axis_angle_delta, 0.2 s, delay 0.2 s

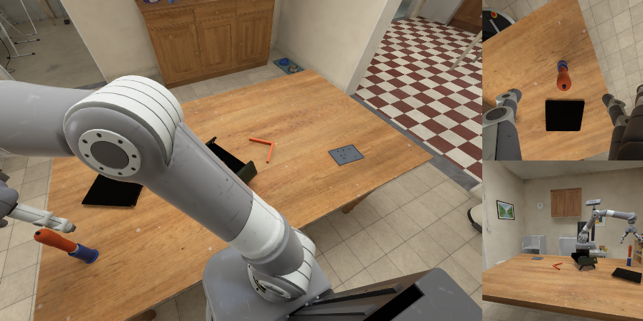R 399 527 280, 3 2 -100, 47 88 3, 150, tips 0 -88 177, 30 124 157, 0 85 179, -30 124 157. Base. Camera 8 126 774, 56 -26 -79, -42 -91 0

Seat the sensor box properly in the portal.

position: 2.0 -6.4 1.0; rotation: 0.00 0.05 1.00 10.3; gripper: 8.6; thumb: 0.0 2.7 0.6; index: 0.0 -1.0 0.8; middle: 0.0 -4.3 0.5; ring: 0.0 -1.0 0.8
base: 0.0 0.0 0.0
